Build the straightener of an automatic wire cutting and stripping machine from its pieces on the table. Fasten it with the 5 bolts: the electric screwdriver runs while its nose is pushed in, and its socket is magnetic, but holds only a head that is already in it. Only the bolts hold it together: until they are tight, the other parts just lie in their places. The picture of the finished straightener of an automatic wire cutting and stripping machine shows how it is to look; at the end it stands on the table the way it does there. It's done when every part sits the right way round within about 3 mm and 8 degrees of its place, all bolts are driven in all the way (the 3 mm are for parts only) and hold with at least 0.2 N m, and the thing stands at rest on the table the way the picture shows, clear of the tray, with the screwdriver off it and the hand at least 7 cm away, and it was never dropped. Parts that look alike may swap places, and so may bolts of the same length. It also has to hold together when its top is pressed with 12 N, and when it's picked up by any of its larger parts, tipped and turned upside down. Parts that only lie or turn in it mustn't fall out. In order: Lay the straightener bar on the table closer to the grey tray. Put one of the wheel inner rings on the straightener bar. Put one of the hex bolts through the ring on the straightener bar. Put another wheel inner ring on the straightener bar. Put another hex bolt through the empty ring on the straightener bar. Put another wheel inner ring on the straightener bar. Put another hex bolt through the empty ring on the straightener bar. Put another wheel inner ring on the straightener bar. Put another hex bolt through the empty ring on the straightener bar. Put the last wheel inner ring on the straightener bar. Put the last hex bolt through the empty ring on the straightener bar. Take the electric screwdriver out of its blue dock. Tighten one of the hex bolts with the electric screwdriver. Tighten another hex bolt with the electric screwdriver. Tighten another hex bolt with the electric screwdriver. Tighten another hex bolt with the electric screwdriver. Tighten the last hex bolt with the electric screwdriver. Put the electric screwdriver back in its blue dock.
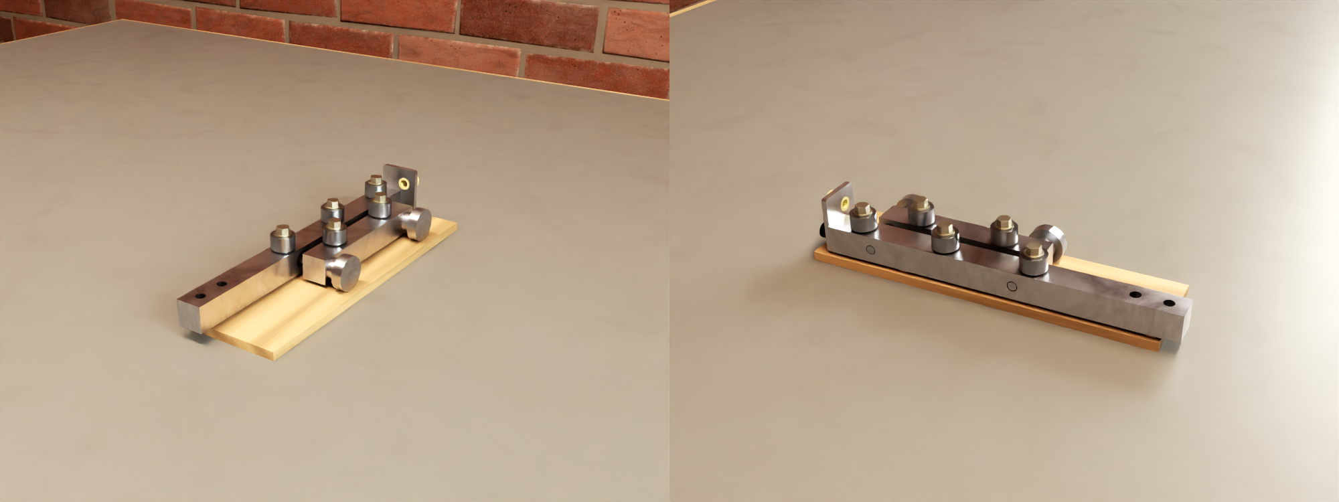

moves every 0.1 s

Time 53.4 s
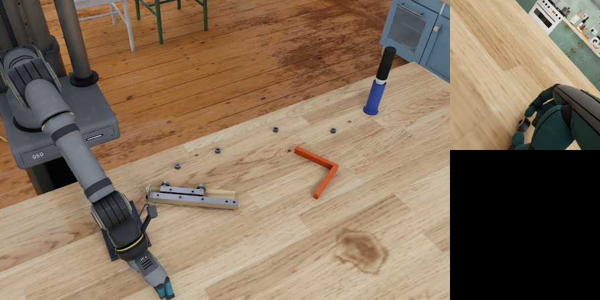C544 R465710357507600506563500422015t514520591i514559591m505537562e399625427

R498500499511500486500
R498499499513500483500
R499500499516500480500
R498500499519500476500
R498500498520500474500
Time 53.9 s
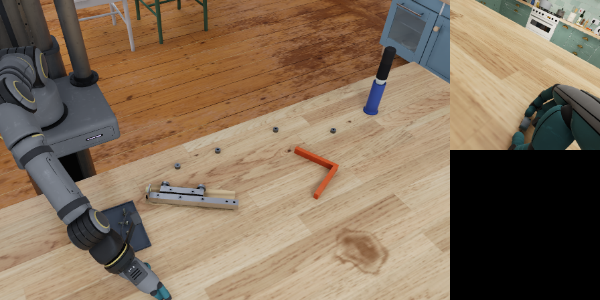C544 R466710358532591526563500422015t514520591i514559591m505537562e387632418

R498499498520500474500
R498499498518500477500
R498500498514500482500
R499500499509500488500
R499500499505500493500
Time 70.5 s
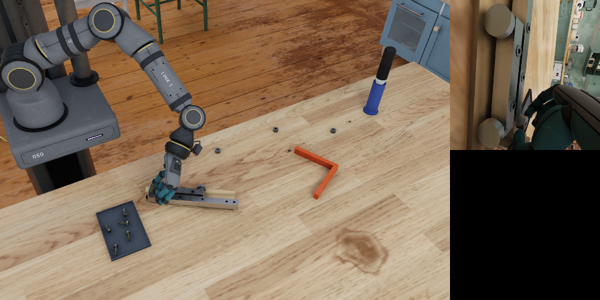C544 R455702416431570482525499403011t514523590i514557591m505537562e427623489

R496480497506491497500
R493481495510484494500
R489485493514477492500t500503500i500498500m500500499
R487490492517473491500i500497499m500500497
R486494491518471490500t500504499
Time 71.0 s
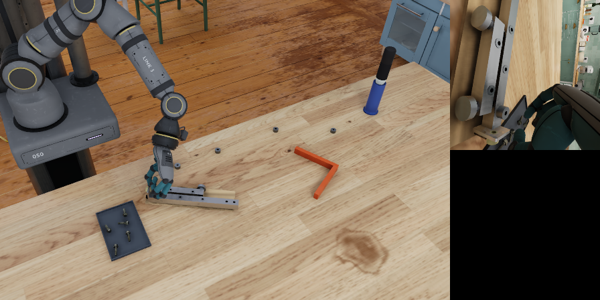C544 R453696414442578478546509412009t514524590i514555591m505537561e418608488

R486496490519471490500m500500497
R486498491518471489500i500498500m500500497
R486499491518472489500i500499500
R487499491516474490500t500501500i500498500m500500497
R489499491515476491500t501498501i500501501m500500505
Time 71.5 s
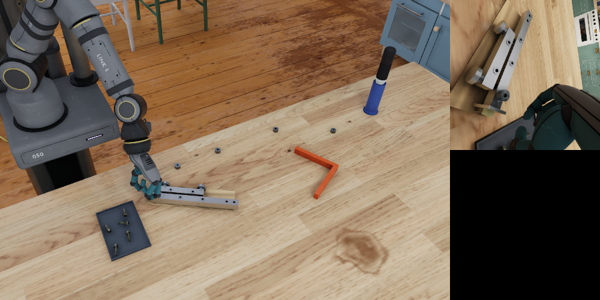C544 R448696411462590480578520441005t514527589i515553590m505537557e402594474

R491499491513479492500
R492499492511482493500
R493499493510484494500t500499501
R493500494509486494500i500499500
R493500494510486494500
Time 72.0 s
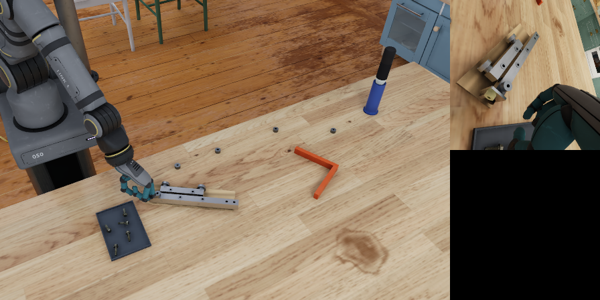C544 R445696408475596486592519467008t515525590i515554591m505537562e388591457

R493501494510485494500
R492502492512482494500t500501500
R491503491513480492500t500500499
R490504490515476491500t500503499i500498499m500500499
R489505489517474490500t500504498i500496498m500500497
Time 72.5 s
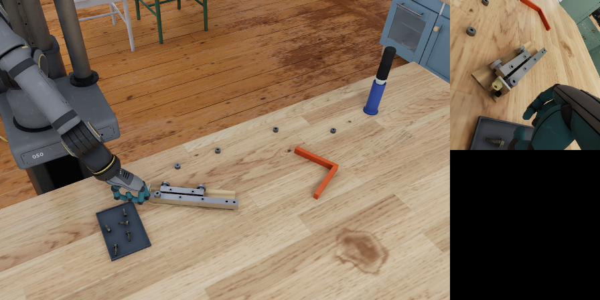C544 R442698406485599497599515494007t515526590i515553591m505537562e374596441

R488507488517474489500
R489510489515476490500t500499501i500501501m500500501
R491513492512481492500m500500502
R494514495508487495500
R497510497m500500502
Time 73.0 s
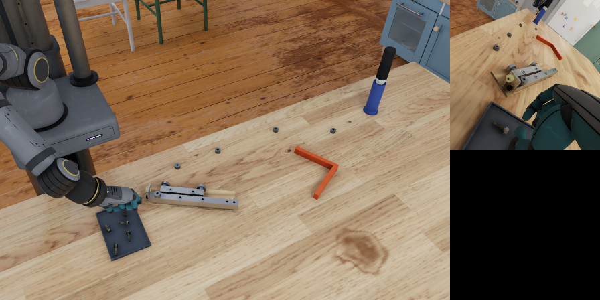C544 R439702403496599513596501526005t515527591i515553592m505536561e365611426

Rm500500501
hold
hold
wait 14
R499500502500499500500
R499500504
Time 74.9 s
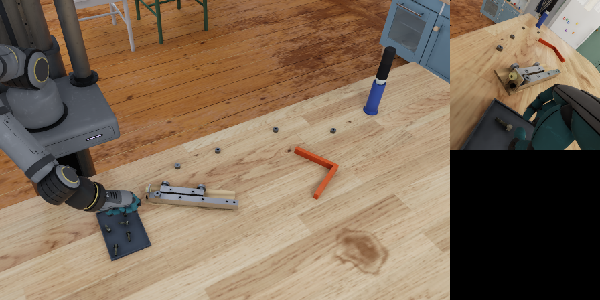C544 R439703403496599515596500529006t515526591i515553592m505536562e364613424

R499501506500498500500
R499502506
R499503505
R499504505500499500500
R499505504500498500500
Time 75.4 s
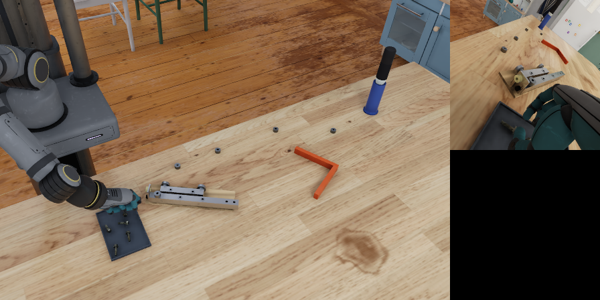C544 R438704406496599515595500530006t515526591i515553592m505536562e364612425

R499506503
R499506502
R499506502500499500500
R499506502500498500500
R500507501
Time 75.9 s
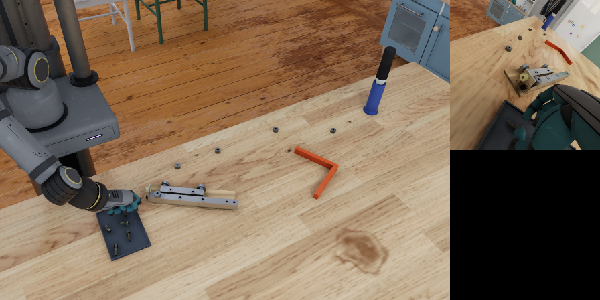C544 R438707407495599514594500533006t515526591i515553592m505536562e364614424

R500507500
R500507500500499500500
R499506500
hold
R500504500
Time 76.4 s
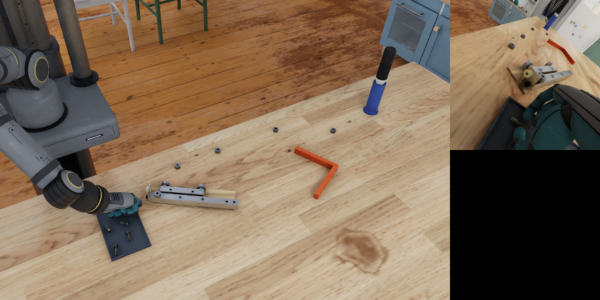C544 R438709407495599514594500534006t515526591i515553592m505536562e365615423

R500503500
R500504500
R500503500
R500500500
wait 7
Rt500503499i500497499m500500499
